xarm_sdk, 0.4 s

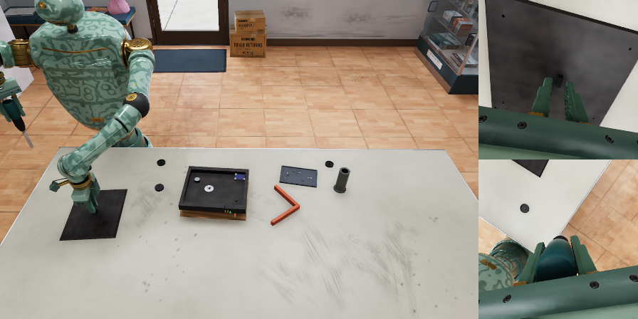R 419 -152 283, 17 18 -97, 73 -68 0, 37. L 633 125 38, 0 0 -100, -100 -7 0, 20. Base. Camera 1413 657 991, -74 -1 -68, -1 100 0
right.set_servo_cartesian([419.1, -151.9, 282.7, -179.9, -14.4, 47.1])
right.set_gripper_position(288)
left.set_servo_cartesian([632.9, 124.5, 38.4, 179.8, 0.1, -86.1])
left.set_gripper_position(152)
base.move(0.0, 0.0, 0.0)

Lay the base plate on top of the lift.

right.set_servo_cartesian([418.9, -152.1, 283.7, -180.0, -14.4, 47.1])
right.set_gripper_position(1)
left.set_servo_cartesian([631.8, 124.4, 21.1, 180.0, 0.1, -86.2])
